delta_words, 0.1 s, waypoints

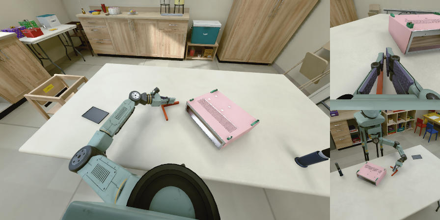R 47 514 540, 91 30 27, 28 0 -96, 5. Base. Camera 574, 0 75 66, 100 0 0

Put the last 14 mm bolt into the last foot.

R right 15 up 36 near 7 tipnear 2 ccw 1 tipleft 5 close 5 B500500500
